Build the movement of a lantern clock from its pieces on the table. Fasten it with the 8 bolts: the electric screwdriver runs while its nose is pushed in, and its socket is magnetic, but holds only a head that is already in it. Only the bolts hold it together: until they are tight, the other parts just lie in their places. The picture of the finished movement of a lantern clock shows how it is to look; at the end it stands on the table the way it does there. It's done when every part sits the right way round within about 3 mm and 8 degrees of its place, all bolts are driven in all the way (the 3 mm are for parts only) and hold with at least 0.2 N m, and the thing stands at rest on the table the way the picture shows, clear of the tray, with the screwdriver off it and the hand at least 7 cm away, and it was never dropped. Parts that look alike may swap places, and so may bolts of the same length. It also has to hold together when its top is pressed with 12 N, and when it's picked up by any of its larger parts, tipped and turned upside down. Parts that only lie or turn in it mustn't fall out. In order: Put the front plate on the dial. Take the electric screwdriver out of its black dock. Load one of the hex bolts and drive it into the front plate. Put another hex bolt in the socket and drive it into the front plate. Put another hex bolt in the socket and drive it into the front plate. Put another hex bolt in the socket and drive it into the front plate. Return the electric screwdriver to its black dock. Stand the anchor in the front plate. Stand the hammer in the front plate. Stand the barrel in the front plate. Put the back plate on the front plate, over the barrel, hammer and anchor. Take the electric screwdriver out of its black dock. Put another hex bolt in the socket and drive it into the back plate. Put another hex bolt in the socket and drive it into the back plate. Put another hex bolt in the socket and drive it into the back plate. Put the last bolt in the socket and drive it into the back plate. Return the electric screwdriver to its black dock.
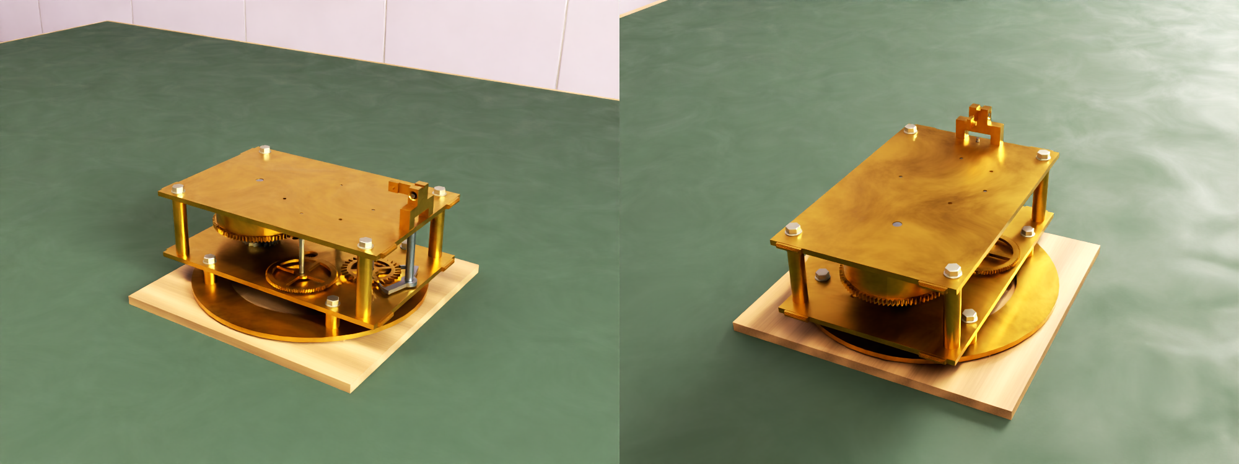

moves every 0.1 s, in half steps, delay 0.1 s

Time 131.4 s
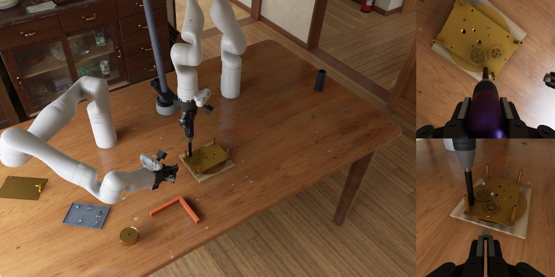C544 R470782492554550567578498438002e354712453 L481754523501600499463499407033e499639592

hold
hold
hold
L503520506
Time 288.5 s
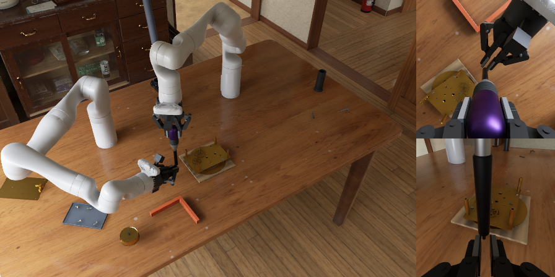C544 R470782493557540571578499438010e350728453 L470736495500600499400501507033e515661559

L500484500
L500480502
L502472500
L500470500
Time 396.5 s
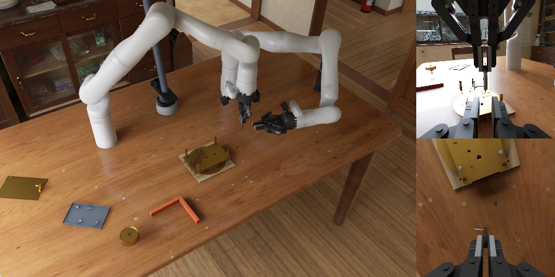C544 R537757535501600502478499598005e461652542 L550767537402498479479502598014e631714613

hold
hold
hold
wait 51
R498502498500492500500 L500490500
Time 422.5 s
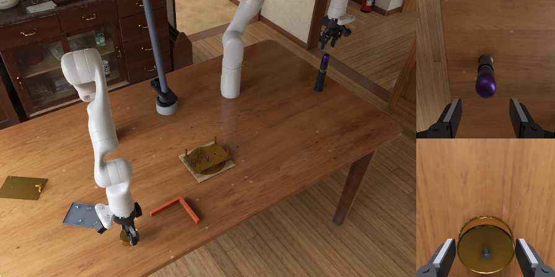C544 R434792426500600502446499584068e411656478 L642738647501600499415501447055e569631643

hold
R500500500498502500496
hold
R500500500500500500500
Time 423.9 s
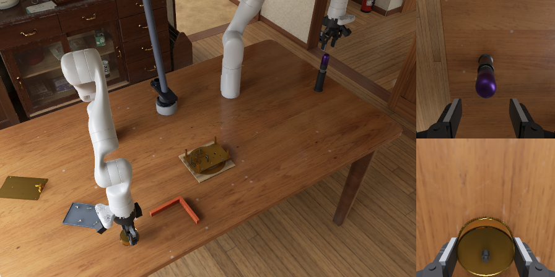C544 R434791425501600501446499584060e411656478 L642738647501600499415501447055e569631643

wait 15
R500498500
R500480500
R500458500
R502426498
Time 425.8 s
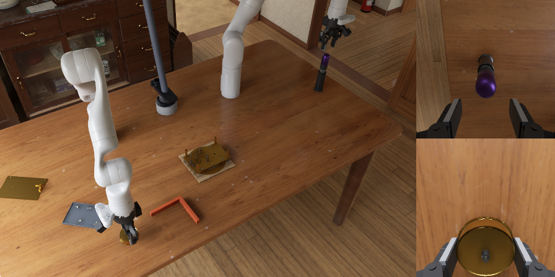C544 R434788426501600501446499584060e410654480 L642738647501600499415501447055e569631643

R503410506500498500500
R518406522500494500500
R533420543502486500500
R549452567502480502500
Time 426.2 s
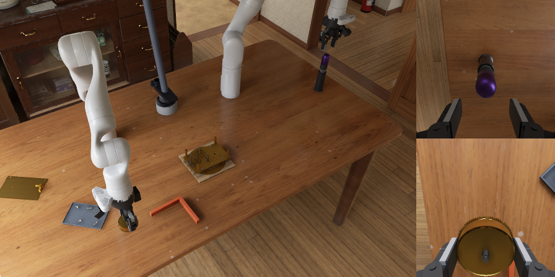C544 R438770430501600501442500581060e409645490 L642738647501600499415501447055e569631643

R557478580500476502500e510470547
R563494589500474500500
R561496590500474500500
R563498589500476500500
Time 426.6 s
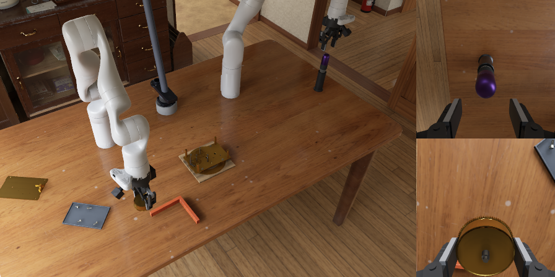C544 R450767448500600501428499570060e412639500 L642738647501600499415501447055e569631643

R565500591500476500500
R569496588500474500500
R568496586500474500500
R570496586502474500500
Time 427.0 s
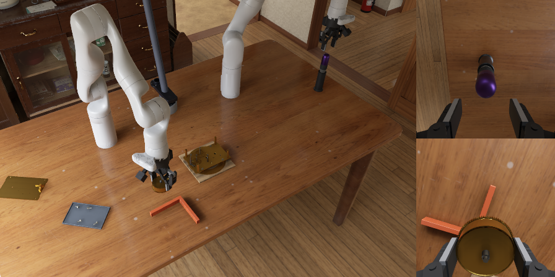C544 R463767467500600501417499555060e417636508 L642738647501600499415501447055e569631643

R568498586502474500500
R566500585500474500500
R568500586500474500500
R570500586500476500500e531504517
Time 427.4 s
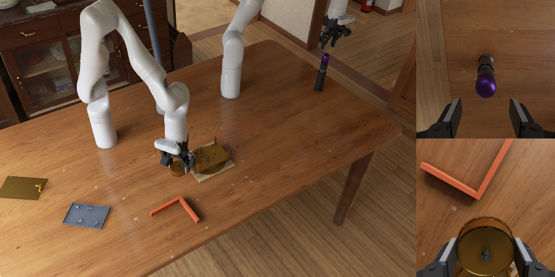C544 R477767485499600501408499538060e423636513 L642738647501600499415501447055e569631643

R570498586500476500500
R566498587500474500500
R563496589500474500500
R561498590500474500500
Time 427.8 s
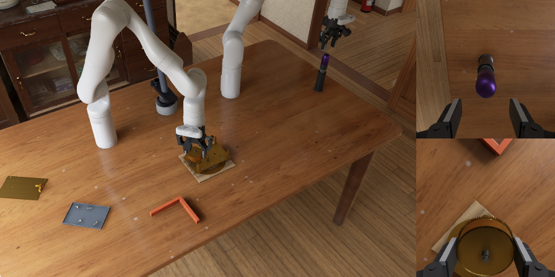C544 R491767504499600501402499521060e430637518 L642738647501600499415501447055e569631643

R562498587500474498500
R562504583502476500500
R563512579500476500500
R548542557500482500500
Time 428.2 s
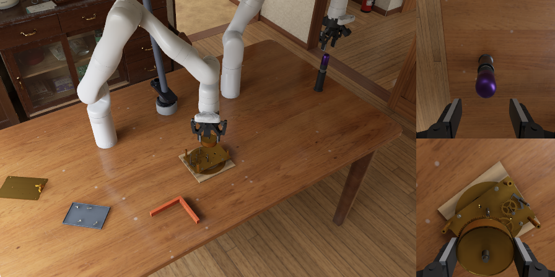C544 R504768522499600501400499503060e440641523 L642738647501600499415501447055e569631643

R530570536500490498500
R510574515
R503552506502498498500e526522488
R498526500
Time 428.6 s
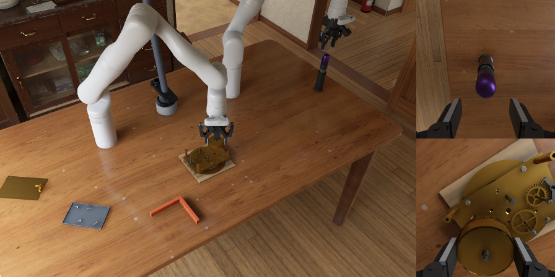C544 R508781527499600501400499497060e449647523 L642738647501600499415501447055e569631643

R498508498500500500500
hold
hold
hold
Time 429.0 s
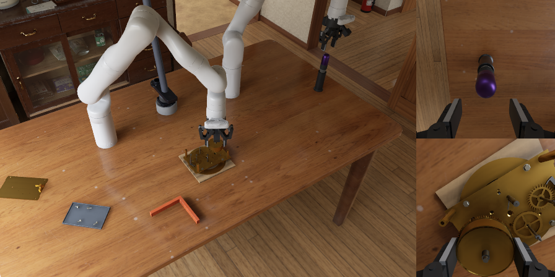C544 R508783527499600501400499497060e450647522 L642738647501600499415501447055e569631643

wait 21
R500500500
R500504500
R498508500
R498510502
R498510502
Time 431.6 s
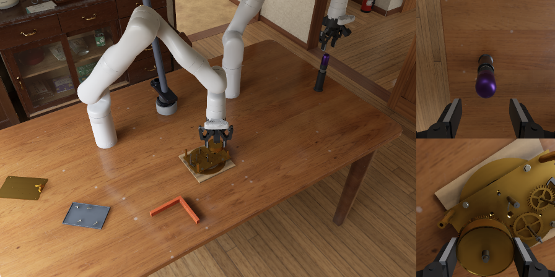C544 R508784527499600501400499497060e451648522 L642738647501600499415501447055e569631643

R498512500
R498512500
R500510500
R500508500
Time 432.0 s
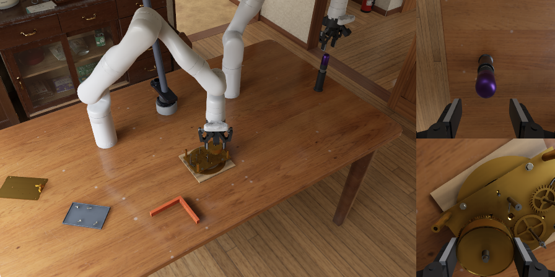C544 R507787527499600501400499497060e452649522 L642738647501600499415501447055e569631643

R500508498
R498510498
R498510500
R498508500
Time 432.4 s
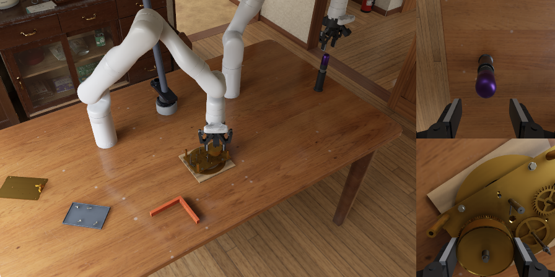C544 R507789527499600501400499497060e453650522 L642738647501600499415501447055e569631643

hold
hold
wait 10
R498502498500500502514
R498502498500500502508
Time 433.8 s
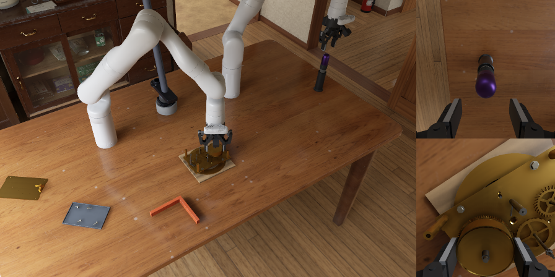C544 R507789527499600501400499497060e453650522 L642738647501600499415501447055e569631643

hold
R502500502
hold
hold
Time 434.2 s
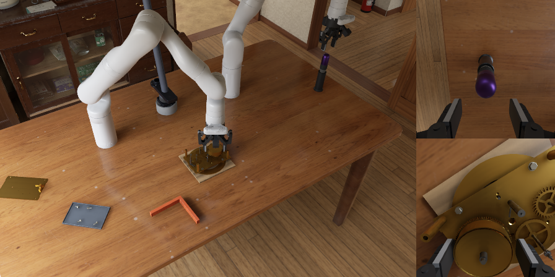C544 R507790527498600501400499497068e453650522 L642738647501600499415501447055e569631643

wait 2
R500496500
R500484500
R502470502
R502460500
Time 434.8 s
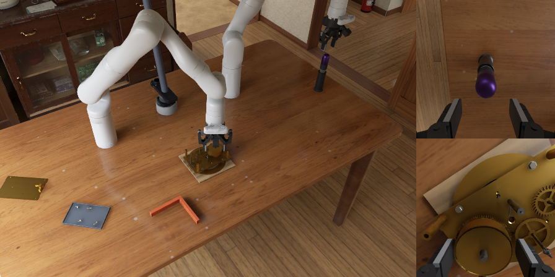C544 R507788527499600501400499497068e452649522 L642738647501600499415501447055e569631643

R500458500
R500458498
R500464500500500500500
R500478498
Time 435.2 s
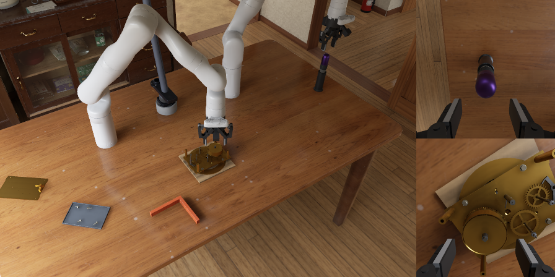C544 R507779527499600501400499497068e447645523 L642738647501600499415501447055e569631643

hold
hold
hold
hold
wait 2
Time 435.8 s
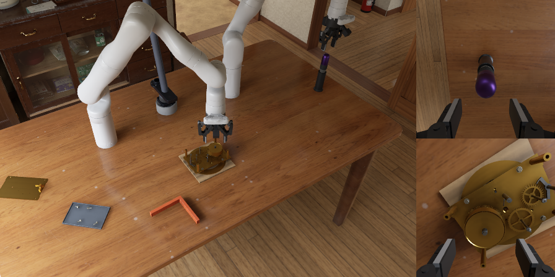C544 R507777527499600501400499498068e447645523 L642738647501600499415501447055e569631643

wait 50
R500498500
R500488500
R500472498500500500491e483490497
R480466489
R447474474500502500480
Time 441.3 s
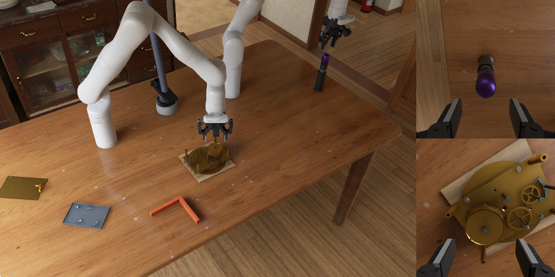C544 R507773526499600501400499497065e443643523 L642738647501600499415501447055e569631643

R423488462
R416498455500502500490
R412504453
R410504456500502500492
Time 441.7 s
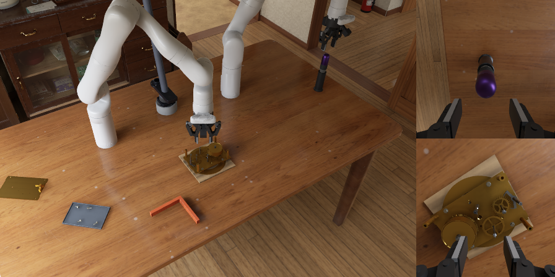C544 R491771518499600501400499499037e431636521 L642738647501600499415501447055e569631643

R408504454
R408502454500502500495
R407502452e438484490
R407504450500502500496
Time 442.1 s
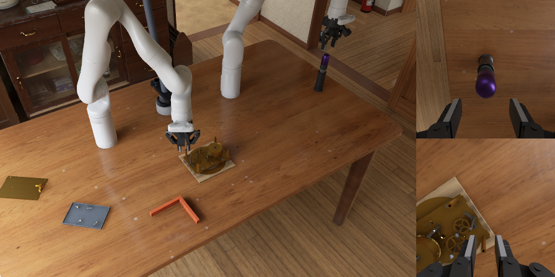C544 R472772508499600501400499500021e418632520 L642738647501600499415501447055e569631643

R405506448500502502500
R409506450
R409506450500502500500
R409506450500504500500
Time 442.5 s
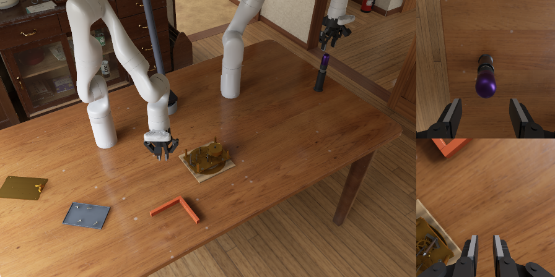C544 R452773498499600501400499501017e407630519 L642738647501600499415501447055e569631643

R409506450
R411506449500502500503
R411504449500502500503
R413506449500502500497
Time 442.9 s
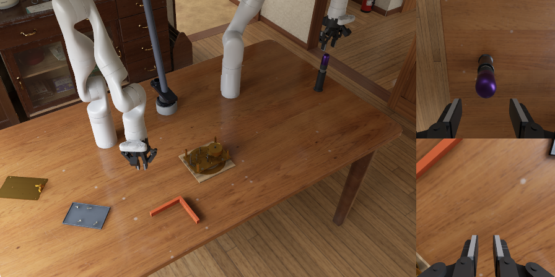C544 R433775487499600501400499503020e398629517 L642738647501600499415501447055e569631643

R411506449
R409508450
R406504454
R405502462500502502500e454504489
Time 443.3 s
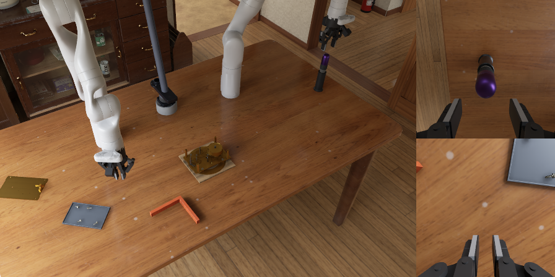C544 R414776476500600501400500503016e389630514 L642738647501600499415501447055e569631643

R403504473
R402506481498502500500
R399506490498502500500
R398506496
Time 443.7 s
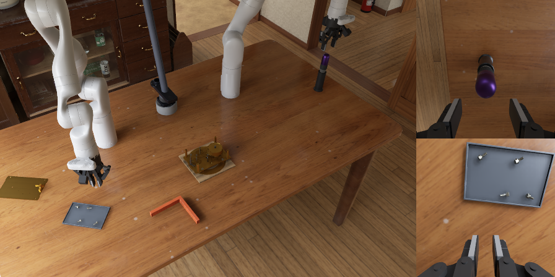C544 R393777471499600501400499505016e380630514 L642738647501600499415501447055e569631643

R399506504500504500500
R401504512
R400504520
R400504522500502502500
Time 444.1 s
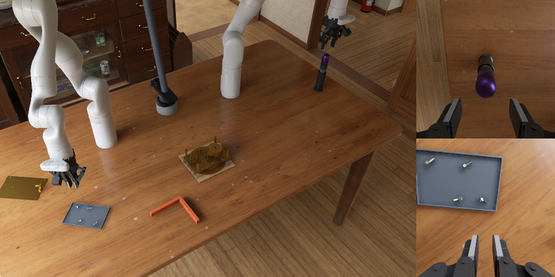C544 R372778472500600501400500506016e370631516 L642738647501600499415501447055e569631643

R401504526
R403506526
R405508527500502500500
R408508523
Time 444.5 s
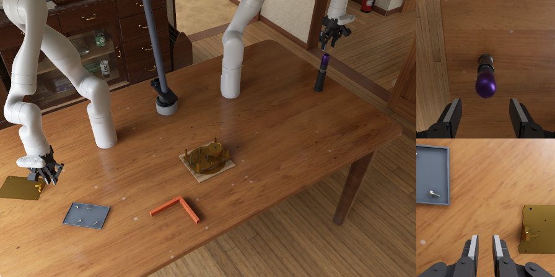C544 R351779477499600501400499507016e361632520 L642738647501600499415501447055e569631643

R430514517
R461526510500502500500
R485524504
hold
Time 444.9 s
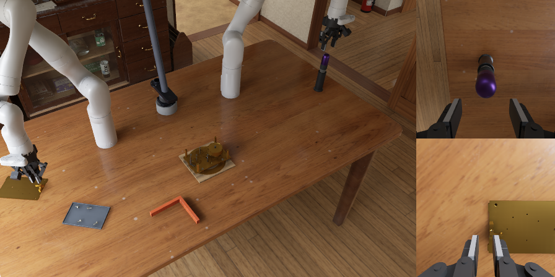C544 R339783480500600501400500508016e354635519 L642738647501600499415501447055e569631643

R500500500
hold
hold
hold
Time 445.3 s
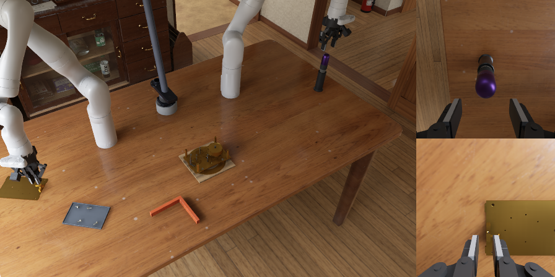C544 R339783481499600501400499509016e355635519 L642738647501600499415501447055e569631643

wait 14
R500502500500500500503
R498514498
R496530499500500502500
R496544499e475522468
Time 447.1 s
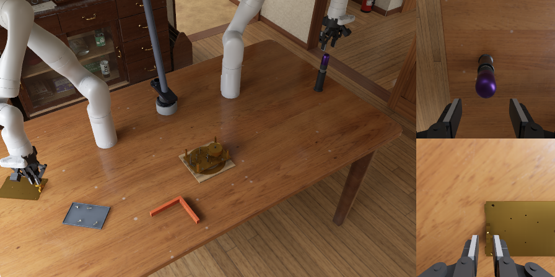C544 R338785480499600501400499509020e353636516 L642738647501600499415501447055e569631643

R496548499500500502495
R498542500
R500532502500498500500
R501526504
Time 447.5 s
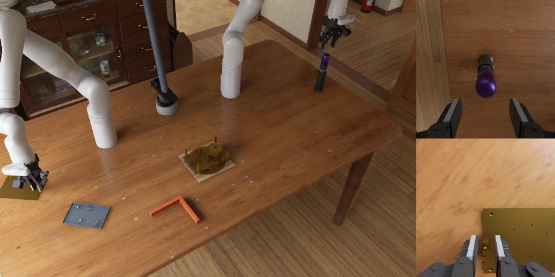C544 R338795480498600501400498508014e348641509 L642738647501600499415501447055e569631643

R499522504
R498512502
hold
hold
